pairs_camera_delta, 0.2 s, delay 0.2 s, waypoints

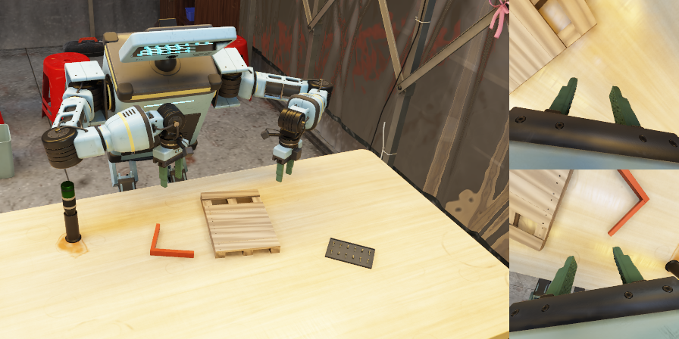R -258 28 1727, -7 86 51, -55 39 -74, 58. L 101 17 1903, -9 84 53, 57 -39 72, 52. Base. Camera 1150, 9 -84 -54

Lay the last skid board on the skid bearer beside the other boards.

R: position x=-70 y=-35 z=-57 rotation rx=-1.5 ry=+18.8 rz=+11.7 | L: position x=+0 y=+0 z=+0 | base forward=-1 left=+0 turn_left=+0.0
